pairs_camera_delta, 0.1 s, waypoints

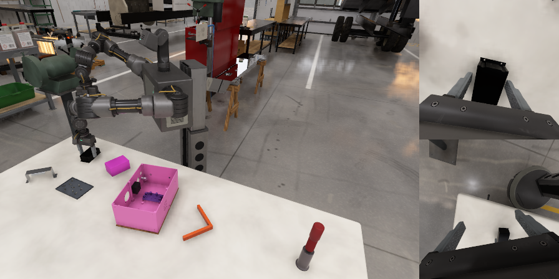R -737 -214 1457, -4 85 53, 99 -1 10, 110. L -697 81 1345, -4 85 52, -98 -15 16, 72. Base. Camera 838, 4 -85 -53

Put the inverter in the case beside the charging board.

R: position x=+0 y=+0 z=+0 | L: position x=+0 y=+7 z=+4 rotation rx=+0.0 ry=+0.0 rz=+0.1 | base forward=+0 left=+0 turn_left=+0.0
